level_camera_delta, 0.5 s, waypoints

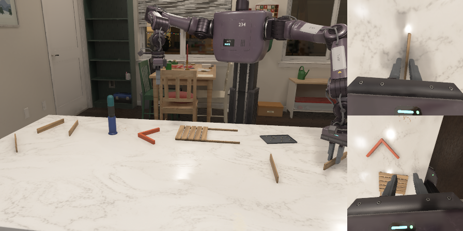R -80 251 1397, 0 100 0, -7 0 100, 38. L 633 484 971, -1 100 0, -59 0 81, 18. Base. Camera 1273, 0 30 95, 100 0 0

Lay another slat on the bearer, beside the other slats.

R500500500 L506506492500500500513 B500500500
